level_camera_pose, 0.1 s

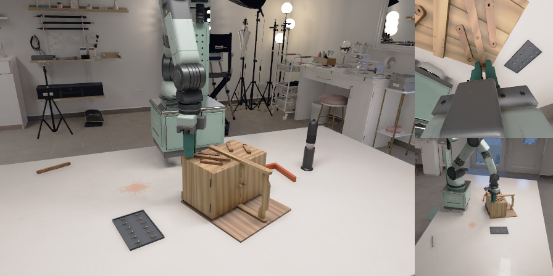R -45 370 860, 1 100 0, -24 0 -97, 12. Camera 549, 1 35 94, 100 -2 0
R489592465501600500476500403012

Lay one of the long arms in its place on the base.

R489593465501600500476500403006
